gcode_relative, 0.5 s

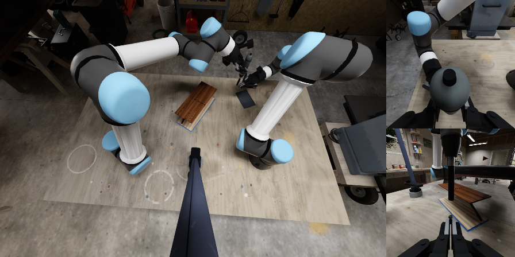R 504 -282 155, -50 85 -17, 86 51 0, 2. L 476 -227 325, 5 -74 -67, -100 -5 -2, 31. Camera -103 4 839, 37 3 -93, 7 -100 0

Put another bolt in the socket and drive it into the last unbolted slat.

T1 G91 G1 X-10.5 Y19.3 Z-4.0 A0.5 B0.5 C0.1 S0.0
T2 G91 G1 X2.6 Y-3.3 Z-4.5 A0.0 B0.0 C0.0 S10.2
